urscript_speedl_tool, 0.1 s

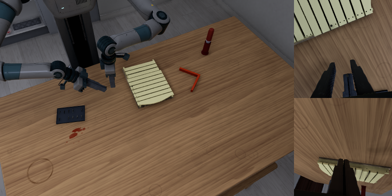R -216 1057 787, 75 66 7, -16 8 98, 2. L -164 1016 801, 0 100 0, 13 0 -99, 36. Base. Camera 1133, 2 82 57, 100 -2 0

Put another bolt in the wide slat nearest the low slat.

speedl(in_tool([-0.043, 0.008, 0.048, -0.05, -0.11, 0.20]), a=5) # right
rq_move(254) # right
speedl(in_tool([0.000, 0.000, 0.000, 0.00, 0.00, 0.00]), a=5) # left
rq_move(183) # left
set_base([0.000, 0.000, 0.00])
